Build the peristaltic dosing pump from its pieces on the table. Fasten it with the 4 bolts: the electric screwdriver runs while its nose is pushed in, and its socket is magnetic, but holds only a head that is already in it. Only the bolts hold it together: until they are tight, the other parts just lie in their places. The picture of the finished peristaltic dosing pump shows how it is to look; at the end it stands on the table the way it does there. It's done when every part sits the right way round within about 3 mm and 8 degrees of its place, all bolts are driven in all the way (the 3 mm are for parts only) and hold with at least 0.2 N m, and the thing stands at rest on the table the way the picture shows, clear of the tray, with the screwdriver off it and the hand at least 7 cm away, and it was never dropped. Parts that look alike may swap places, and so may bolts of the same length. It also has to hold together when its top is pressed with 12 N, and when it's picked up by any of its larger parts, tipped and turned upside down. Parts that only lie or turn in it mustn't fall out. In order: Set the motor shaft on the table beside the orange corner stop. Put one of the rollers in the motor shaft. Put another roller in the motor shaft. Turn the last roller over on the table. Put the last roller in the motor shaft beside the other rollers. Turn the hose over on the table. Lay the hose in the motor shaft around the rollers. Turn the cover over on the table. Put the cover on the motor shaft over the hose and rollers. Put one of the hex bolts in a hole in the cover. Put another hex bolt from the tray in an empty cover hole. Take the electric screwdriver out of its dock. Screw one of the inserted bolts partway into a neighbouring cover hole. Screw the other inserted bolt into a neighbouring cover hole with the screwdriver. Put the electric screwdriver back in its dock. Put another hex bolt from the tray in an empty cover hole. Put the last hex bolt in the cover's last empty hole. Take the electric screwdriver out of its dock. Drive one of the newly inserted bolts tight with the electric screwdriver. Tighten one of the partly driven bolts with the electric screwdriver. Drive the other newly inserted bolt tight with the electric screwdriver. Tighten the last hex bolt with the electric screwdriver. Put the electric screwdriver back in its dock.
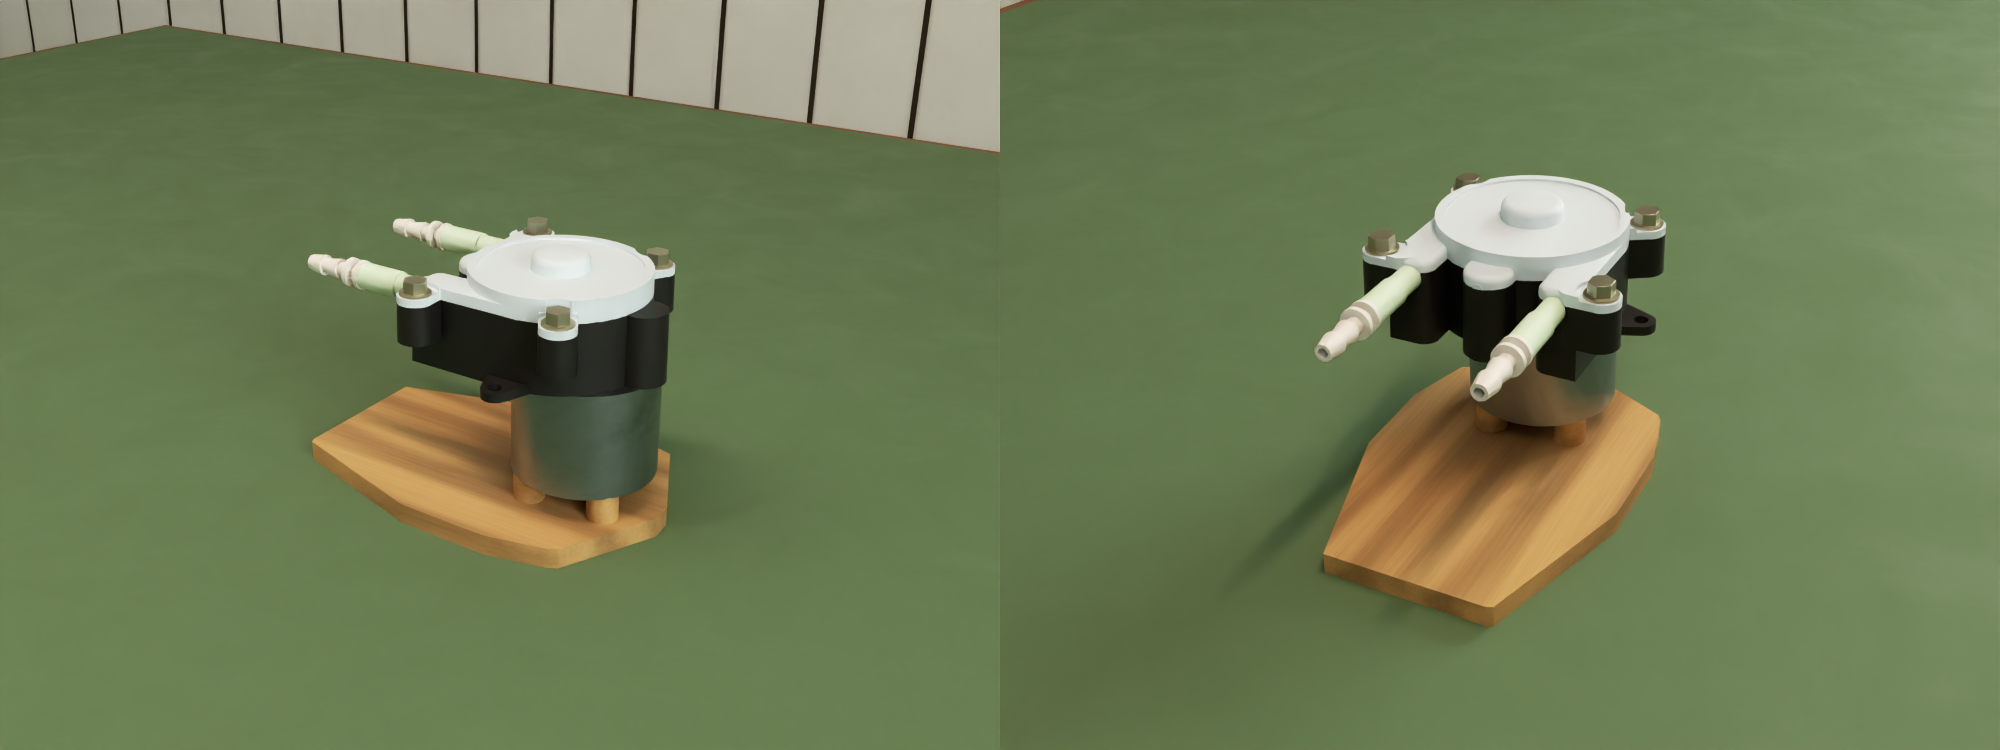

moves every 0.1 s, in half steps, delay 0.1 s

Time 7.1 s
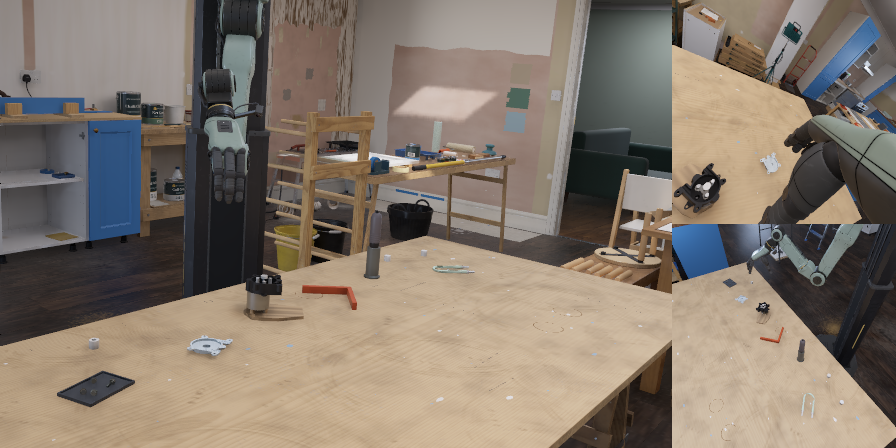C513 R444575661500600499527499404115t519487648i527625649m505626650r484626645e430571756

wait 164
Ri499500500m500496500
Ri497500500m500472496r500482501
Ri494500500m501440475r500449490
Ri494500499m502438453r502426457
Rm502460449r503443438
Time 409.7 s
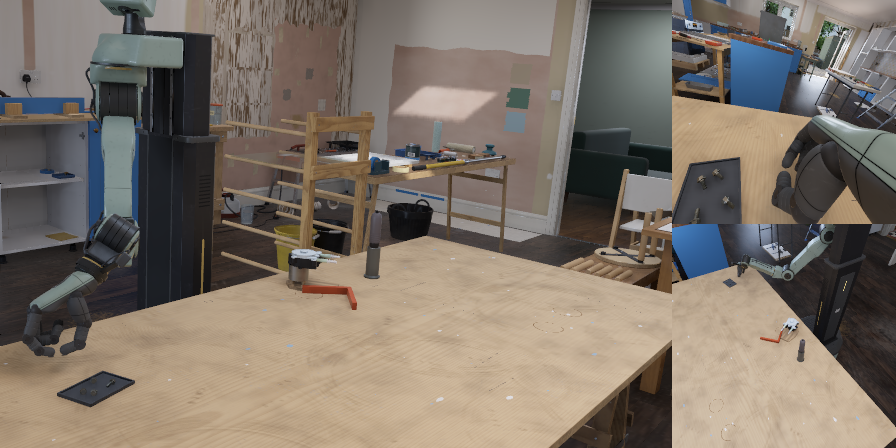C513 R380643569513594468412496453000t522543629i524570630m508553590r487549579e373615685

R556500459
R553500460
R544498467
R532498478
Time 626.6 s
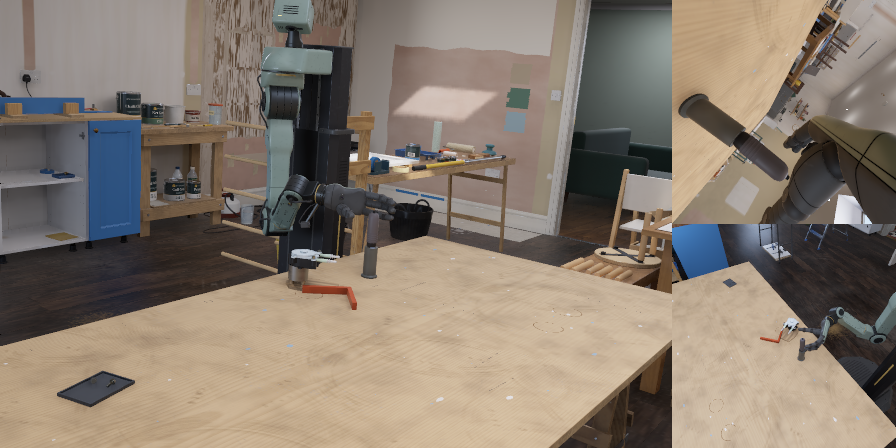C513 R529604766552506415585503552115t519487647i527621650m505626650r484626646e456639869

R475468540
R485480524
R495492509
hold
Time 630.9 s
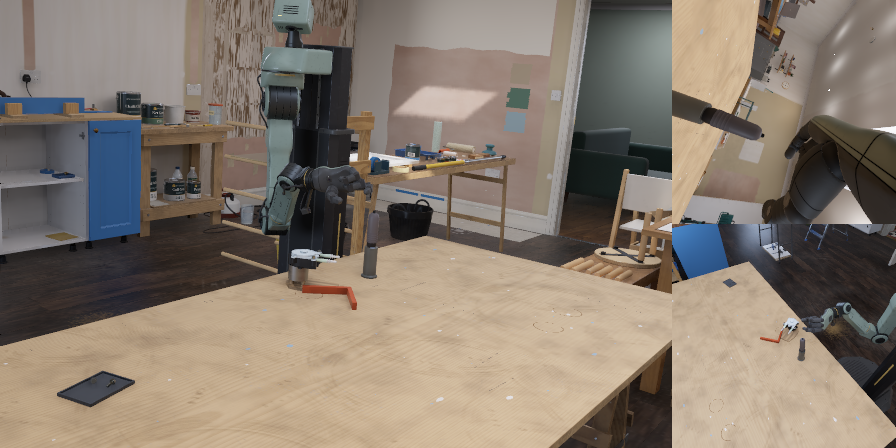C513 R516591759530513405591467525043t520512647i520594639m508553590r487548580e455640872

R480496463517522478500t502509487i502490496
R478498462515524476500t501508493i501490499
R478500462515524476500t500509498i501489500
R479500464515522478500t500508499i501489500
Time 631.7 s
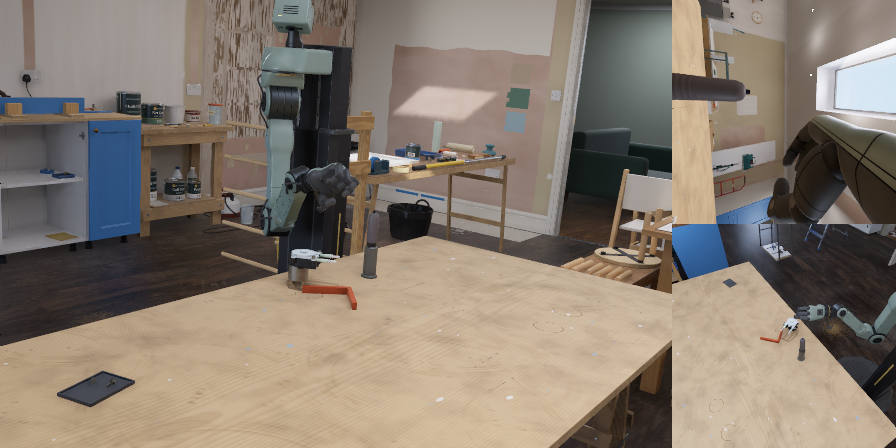C513 R506591742506531405575436484011t522533629i524573631m508553589r487548580e457639866

R479508464515522478500t501500499i501497499
R478510462515522478500t501504497i502491496m500500497r500501497
R480512463517522477500t502509494i503486493m500500496r500500496
R480514463517524477500t501514493i502486492
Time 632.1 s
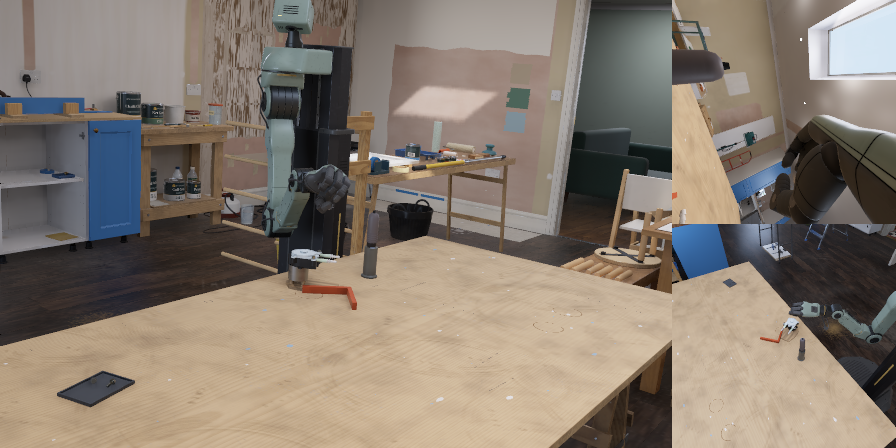C513 R501594735498542409558427465003t523539628i525568630m508553589r487548579e459639861

R480516463517524478500t501511495i501493496m500500496r500500497
R478518462517522478500t499498504i498510505m500500503r500500504
R478518462517522477500m500499504r500500504
R478520462517524477500
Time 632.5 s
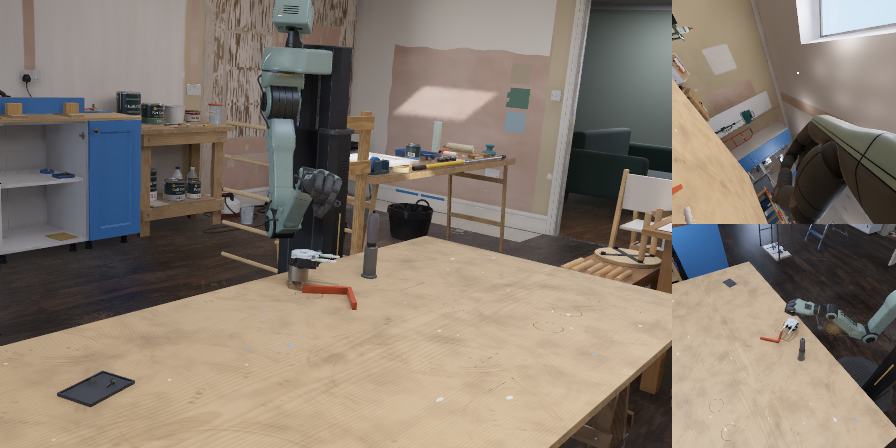C513 R497598726492555417537424447000t523546625i526561626m508553585r487548576e461638854

R479522460517524478500m500500502
R480524461517522478500
R480526463517522477500
R479528464517522477500
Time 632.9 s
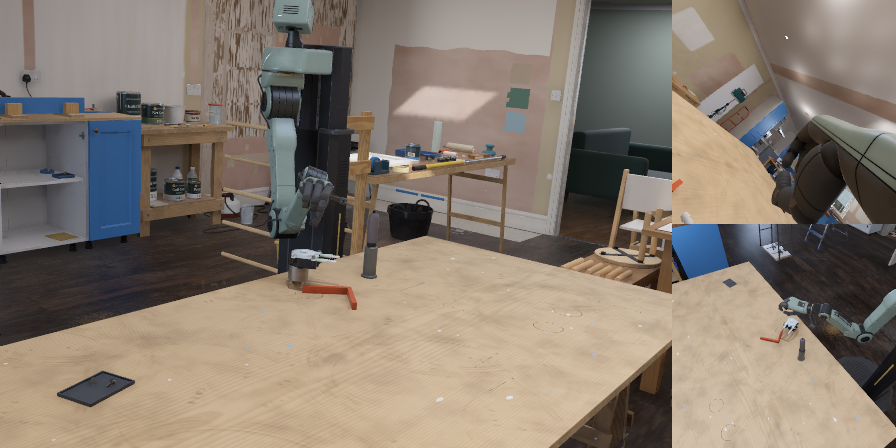C513 R492603718490566426514427433000t523543629i525570630m508552589r487548580e465635846

R479528464517522478500
R477528464517522478500
R477528464517522477500
R478530462517522477500
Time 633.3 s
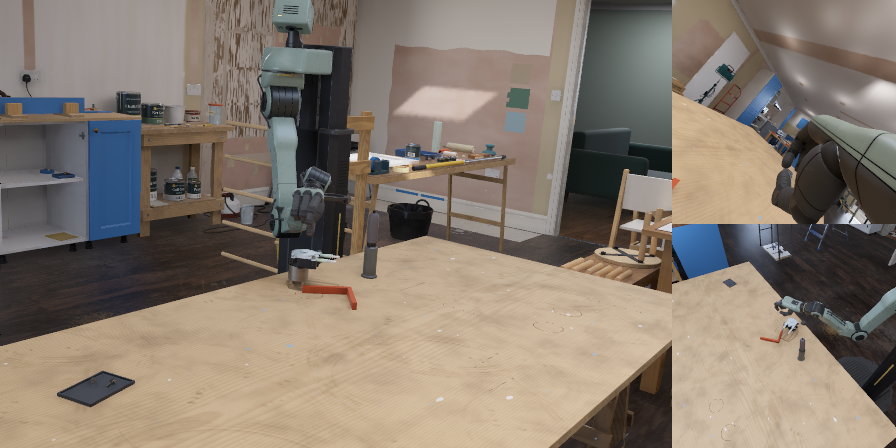C513 R488610710492577437489436424000t522543629i525570631m508552590r487548580e467632837

R480530463517522478500
R482532463517522478500
R482536463517522477500
R480538463517522477500
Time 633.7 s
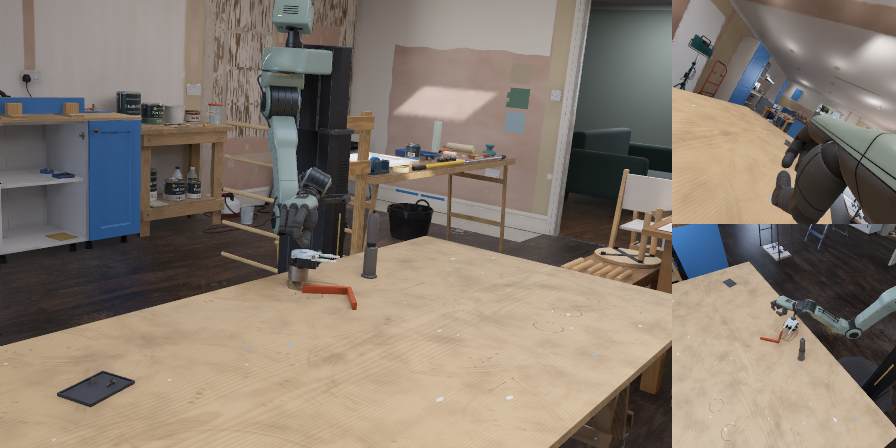C513 R483617702497586448466451420000t522543629i525570631m508552590r487548580e469628827

R480540463517520478500
R480542463515520478500
R478546462515522476500
R480548463517522477500
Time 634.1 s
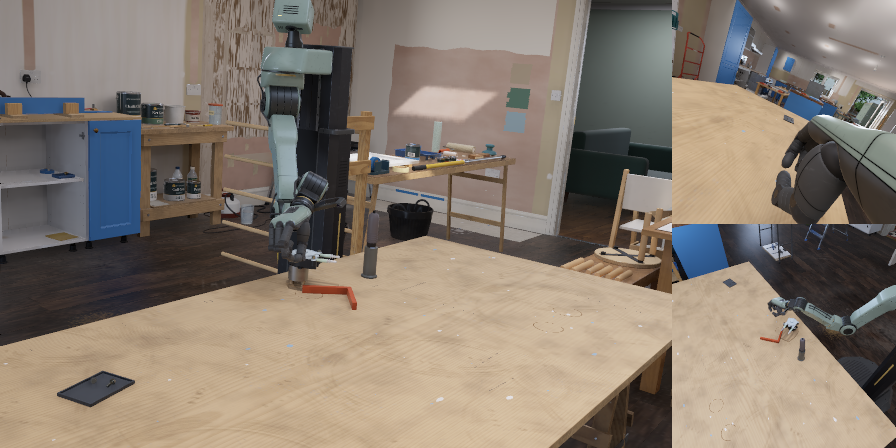C513 R479627694506591460446469422000t522543629i525570631m508552590r487548580e469622817

R479552464517520478500
R482552468513518481500
R484544473510516485500
R490530481507510488500
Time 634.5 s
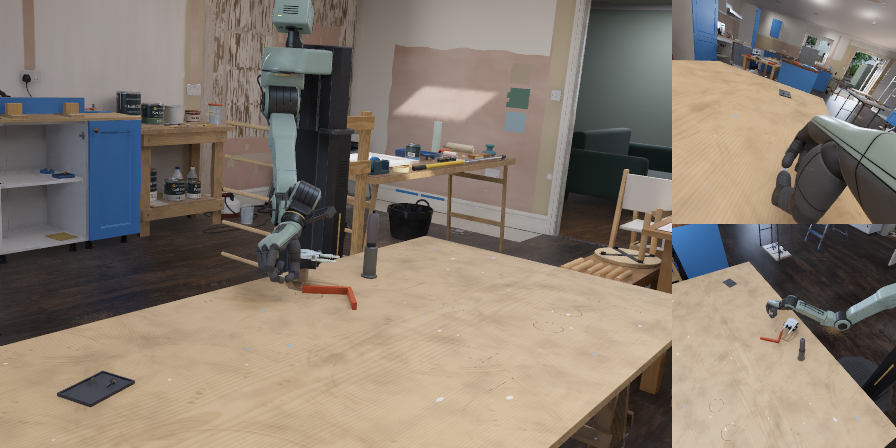C513 R475639686516594470430489429000t522543629i525570631m508552590r487548580e468615808

R495512492504506495500
R498500499
R501498503500500500500
hold
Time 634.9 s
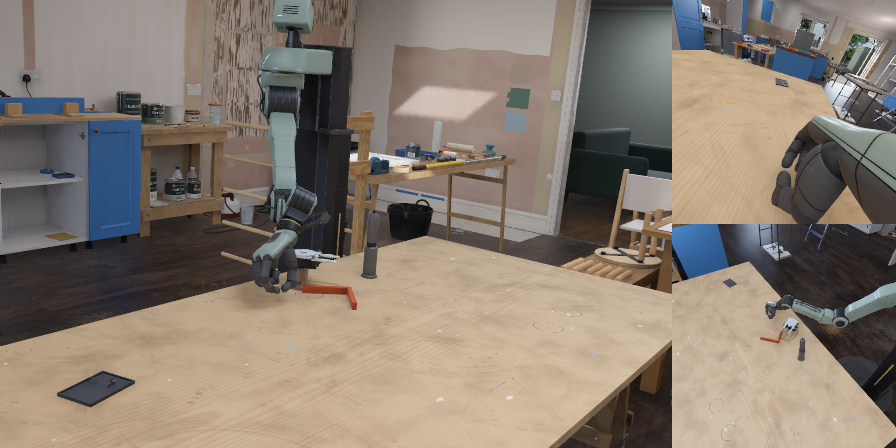C513 R474642684519594472426495433000t522543629i525570631m508552590r487548580e467612805

hold
B501500500
B505500500
B511500500
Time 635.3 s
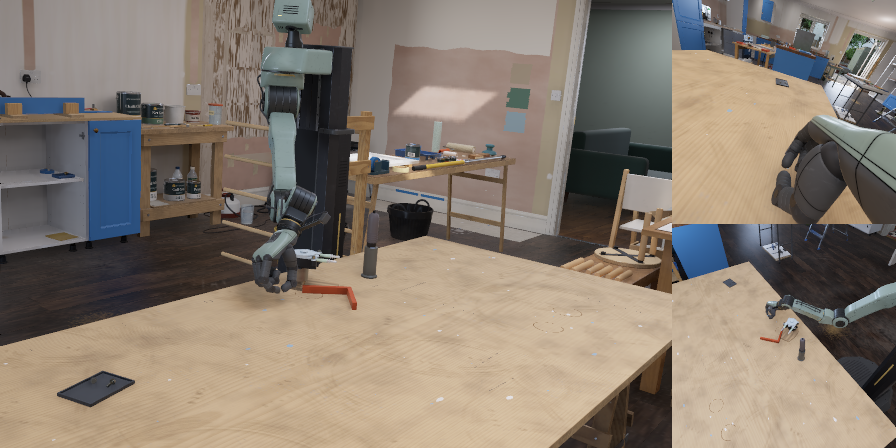C513 R474642684520594472426496433000t522543629i525570631m508552590r487548580e467612805

B517500500
B524500500
B530500501
R501502498 B535500501
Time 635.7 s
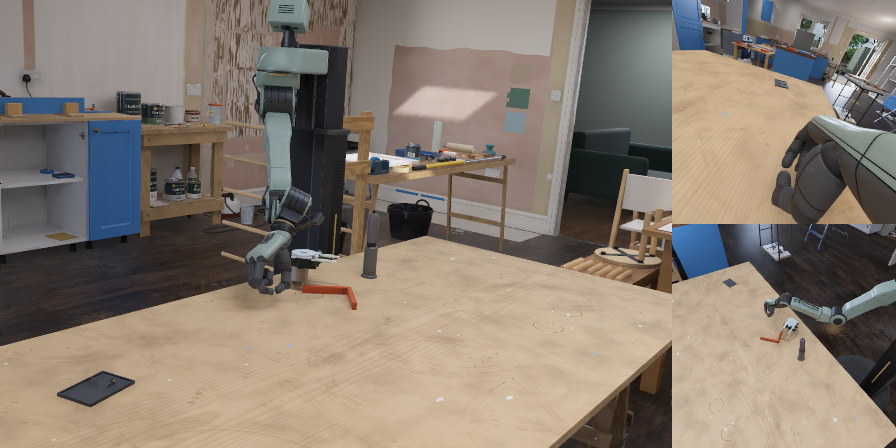C513 R470642679519594472426495433000t522543629i525570631m508552590r487548580e463613799

B540500501
R498500499 B546500500
B550500500
B554500500
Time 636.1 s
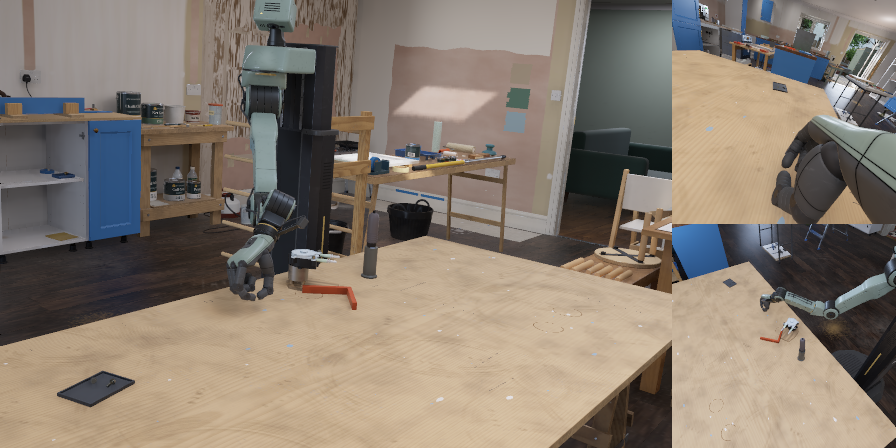C513 R459642665519594472426495433000t522543629i525570631m508552590r487548580e452612785

B557500501
B560500501
B562500500
B563500500
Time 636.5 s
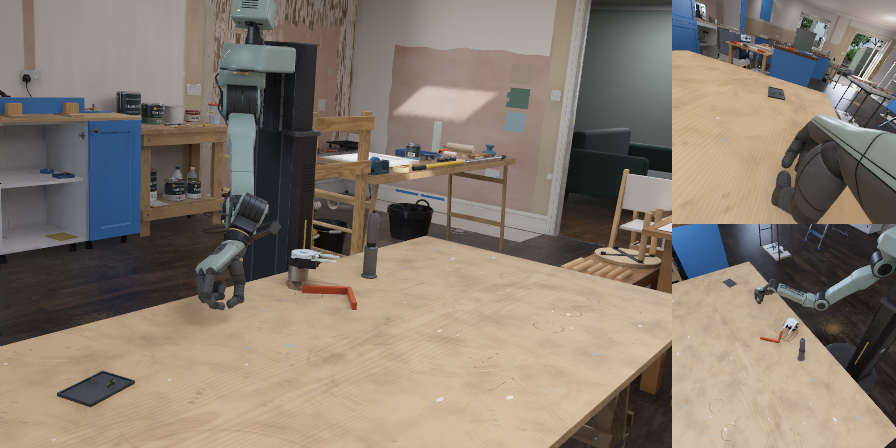C513 R444642645520594472426495432000t522543629i525570631m508552590r487548580e436612766

B564500500
B564500501
B563500501
R502500501 B562500500
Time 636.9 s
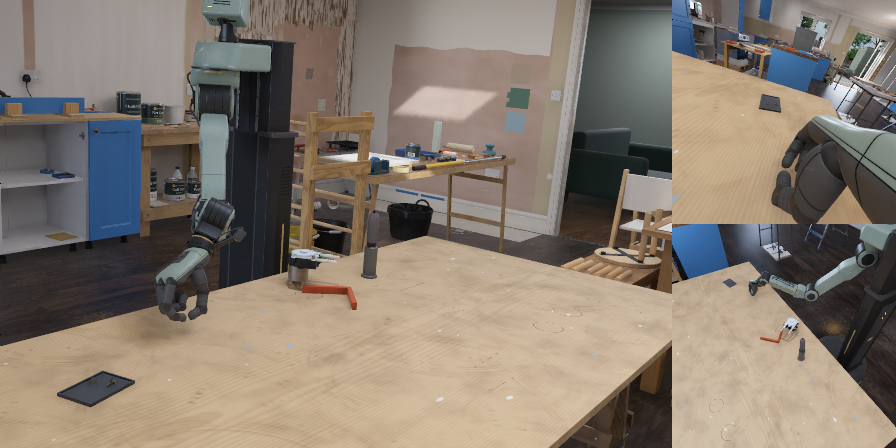C513 R426643623520594472426496432000t522543629i525570631m508552590r487548580e418612744

R500500500 B560500500
B558500500
B555500501
B551500501
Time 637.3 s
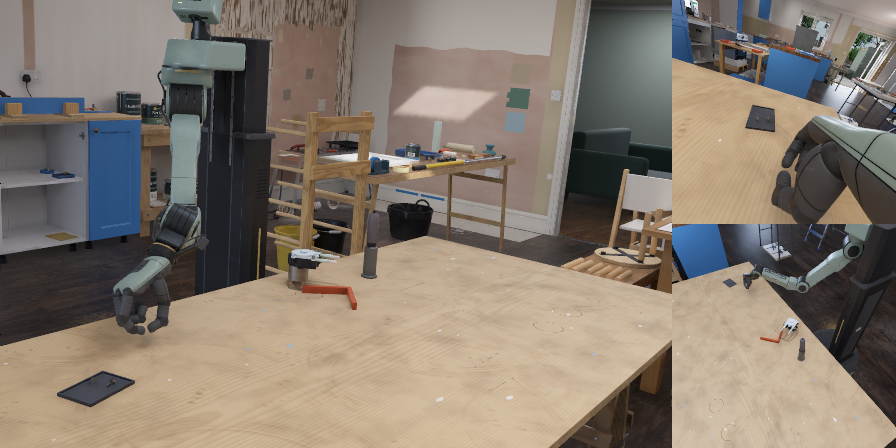C513 R409643602520594472427496432000t522543629i525570631m508552590r487548580e402612723

B546500500
B541500500
B536500500
B531500500
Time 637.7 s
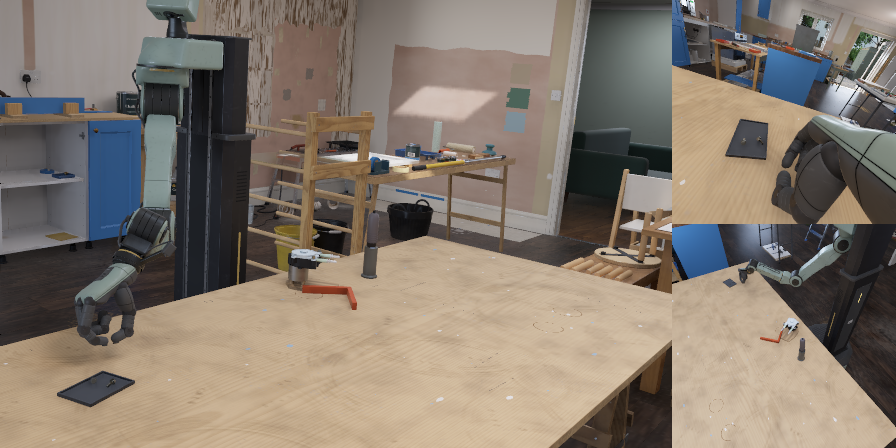C513 R397643586520594473427496432000t522543629i525570631m508552590r487548580e389612707

B525500500
B518500500
B512500500
B506500500
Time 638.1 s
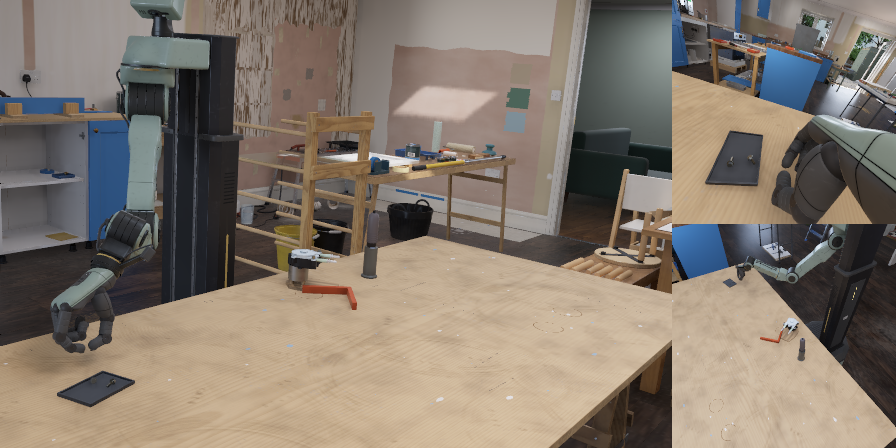C513 R389643577520594473427496432000t522543629i525570631m508552590r487548580e382612698

hold
hold
hold
hold
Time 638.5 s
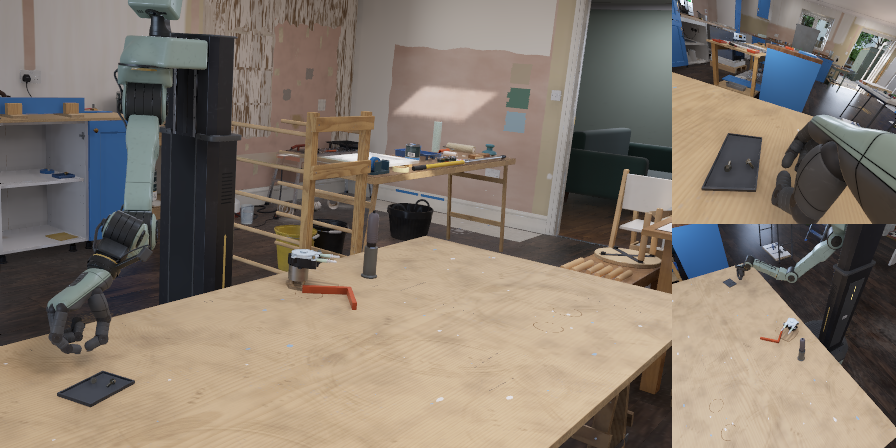C513 R389643576520594472427496432000t522543629i525570631m508552590r487548580e381612697

hold
hold
hold
hold
hold
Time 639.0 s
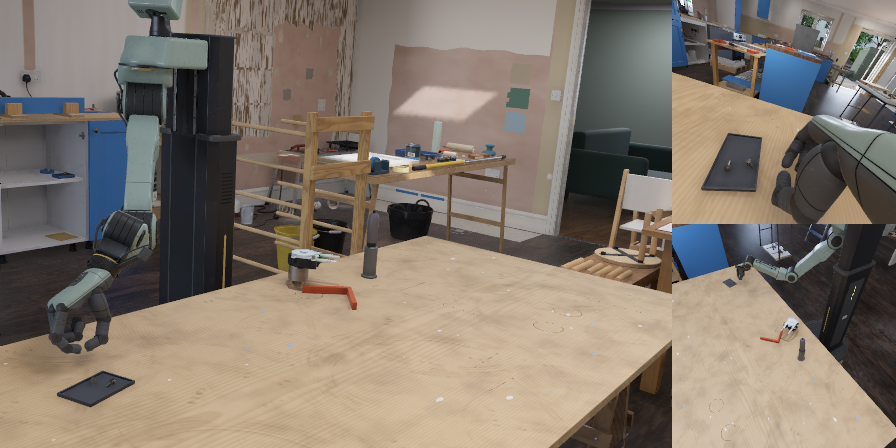C513 R389643576520594472427496432000t522543629i525570631m508552590r487548580e381612697

hold
R504500495
R515498482
R526498471
R528500470
R524500475498502499500
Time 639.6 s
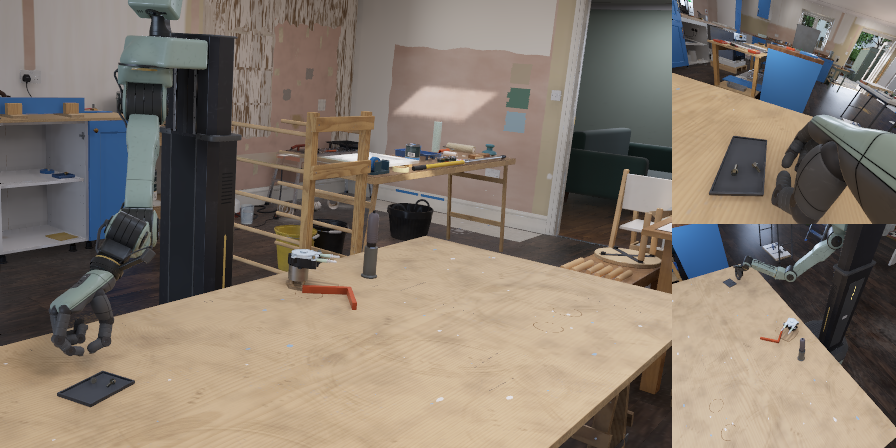C513 R392643572520594473427496432000t522543629i525570631m508552590r487548580e383609693

hold
hold
R498498499
hold
